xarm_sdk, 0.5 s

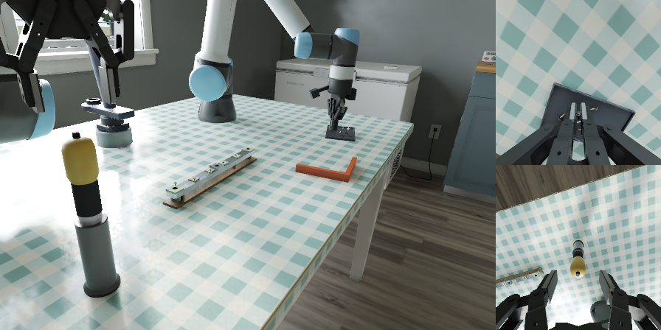R 508 -393 277, -1 0 -100, -26 -97 0, 63. L 498 498 42, -2 -1 -100, -62 78 0, 6. Camera 843 -585 342, -49 78 -39, 84 54 3
right.set_servo_cartesian([507.7, -392.5, 276.5, -179.9, 0.3, -15.2])
right.set_gripper_position(622)
left.set_servo_cartesian([498.5, 498.2, 41.9, -179.9, -1.2, -141.5])
left.set_gripper_position(60)

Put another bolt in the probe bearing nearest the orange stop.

right.set_servo_cartesian([507.7, -392.6, 276.5, -179.8, 0.5, -15.2])
left.set_servo_cartesian([495.5, 483.5, 70.3, -180.1, -3.2, -141.7])
left.set_gripper_position(0)
